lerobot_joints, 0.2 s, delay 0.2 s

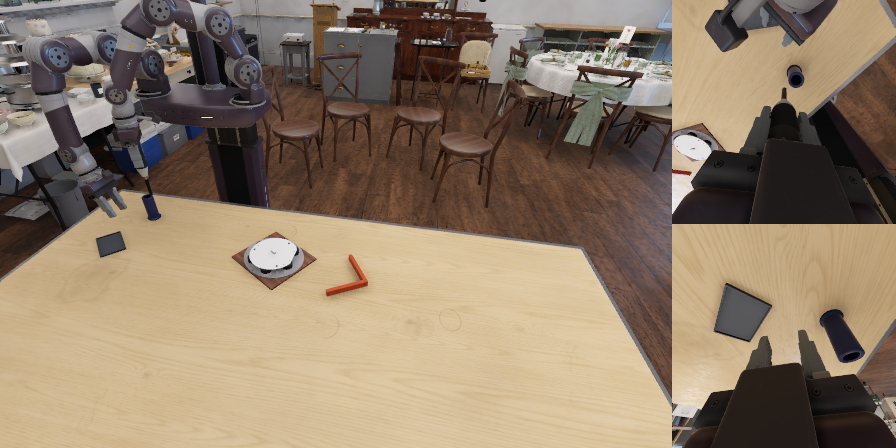R joints 12 64 12 102 72 19 8, 408 -193 89, 1 31 -95, -100 2 0, 40. L joints -49 25 38 85 -1 32 -10, 322 -111 245, 2 0 -100, -87 -49 -2, 37. Torso joints 832. Base. Camera 1244 741 782, -79 -15 -59, -19 98 2
{"right_j1.pos": 11.8, "right_j2.pos": 63.8, "right_j3.pos": 11.9, "right_j4.pos": 101.6, "right_j5.pos": 72.1, "right_j6.pos": 18.8, "right_j7.pos": 8.4, "right_grip.pos": 43, "left_j1.pos": -49.3, "left_j2.pos": 24.9, "left_j3.pos": 38.0, "left_j4.pos": 85.5, "left_j5.pos": -1.2, "left_j6.pos": 31.5, "left_j7.pos": -9.9, "left_grip.pos": 40, "t1.pos": 832.2, "forward.pos": 0.0, "left.pos": 0.0, "turn_left.pos": 0.0}

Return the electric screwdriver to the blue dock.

{"right_j1.pos": 23.1, "right_j2.pos": 64.7, "right_j3.pos": 4.5, "right_j4.pos": 106.5, "right_j5.pos": 48.5, "right_j6.pos": 11.7, "right_j7.pos": 20.6, "right_grip.pos": 43, "left_j1.pos": -53.2, "left_j2.pos": 27.0, "left_j3.pos": 35.9, "left_j4.pos": 82.4, "left_j5.pos": -0.5, "left_j6.pos": 34.6, "left_j7.pos": -6.7, "left_grip.pos": 29, "t1.pos": 832.4, "forward.pos": 0.0, "left.pos": 0.0, "turn_left.pos": 0.0}
